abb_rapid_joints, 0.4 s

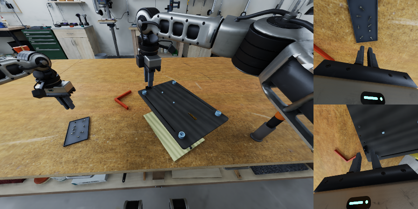R joints 104 3 -94 59 -78 89 -59, 534 19 214, 8 6 -100, -91 -41 -9, 27. L joints 94 59 -97 78 -87 88 -161, 498 396 109, 0 0 -100, -2 100 0, 11. Torso joints 326. Base. Head -2 42. Camera 124 -3 446, 74 -3 -67, -3 -100 0
T_ROB_R: MoveAbsJ [104.4,3.2,-94.0,58.5,-77.7,89.4,-58.9], vmax, fine, tool0;
T_ROB_R: g_MoveTo 27.3;
T_ROB_L: MoveAbsJ [94.0,59.3,-96.5,77.9,-87.4,87.6,-160.6], vmax, fine, tool0;
T_ROB_L: g_MoveTo 11.1;
Set_torso [326.4];
Set_base [0.0,0.0,0.0];
Set_head [-2.0,42.1];

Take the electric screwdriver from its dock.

T_ROB_R: MoveAbsJ [104.6,3.5,-93.9,58.8,-77.6,89.6,-58.9], vmax, fine, tool0;
